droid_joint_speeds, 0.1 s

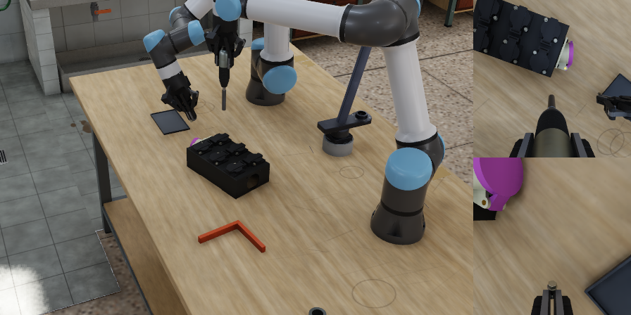R joints -12 3 129 110 75 122, 410 -291 830, -30 34 -89, 60 -65 -46, 3. L joints 53 20 71 91 91 91, 343 -164 1076, 2 1 -100, 62 -78 0, 34. Camera 1084 1538 1946, -35 -76 -55, -91 41 2

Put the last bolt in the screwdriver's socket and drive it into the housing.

[0.03, 0.16, -0.16, -0.34, -0.10, -0.71, 1.00, 0.00, 0.00, 0.00, 0.00, 0.00, 0.00, 0.72]
